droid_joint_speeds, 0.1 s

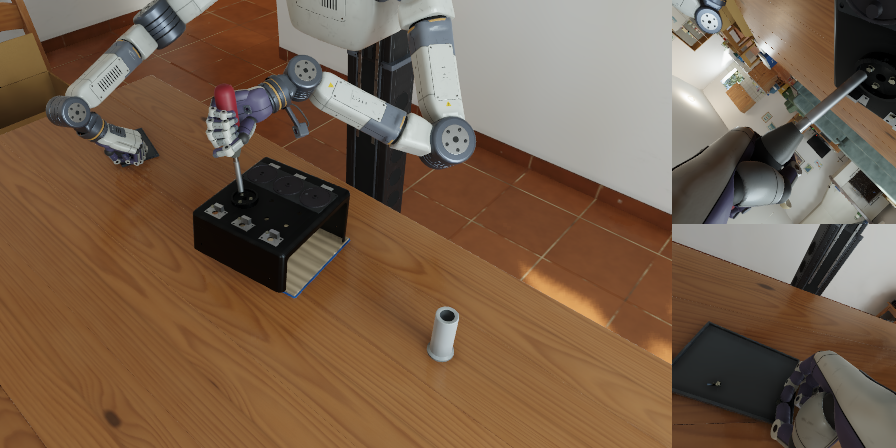R joints 59 21 -65 37 77 -107 -137, 549 -274 758, -3 -18 -98, -90 43 -5, 0, tips 18 38 106, 19 55 107, 7 43 74, -10 40 66, -21 39 60. L joints 24 37 -36 127 -9 -59 -46, 596 199 1042, 86 50 -6, -48 85 20, 0, tips 37 -65 102, 20 -35 73, 5 -33 72, -9 -28 69, -21 -28 67. Torso joints 705. Base. Camera 1078 919 1611, -55 -50 -66, -67 74 0

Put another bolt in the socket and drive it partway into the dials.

[0.00, -0.02, 0.00, -0.05, -0.01, 0.01, -0.03, 1.00, -0.008, 0.011, 0.008, 0.000, 0.000, 0.000, 0.000, 0.000, 0.000, 0.000, 0.000, 0.000, 0.000, 0.000, 0.000, 0.00, 0.00, 0.00, -0.01, 0.00, 0.01, 0.00, 1.00, 0.000, 0.000, 0.000, 0.000, 0.000, 0.000, 0.000, 0.000, 0.000, 0.000, 0.000, 0.000, 0.000, 0.000, 0.000, 0.000, 0.000, 0.000, 0.00]
